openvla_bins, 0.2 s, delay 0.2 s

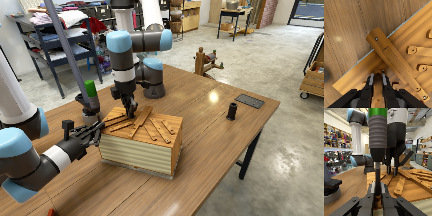R -235 67 670, 48 -51 72, 88 25 -41, 10. L -128 15 729, 2 82 57, 54 47 -70, 15. Camera 619, -3 -82 -57

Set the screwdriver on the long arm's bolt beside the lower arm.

128 128 127 127 132 129 28 128 128 128 128 128 128 1
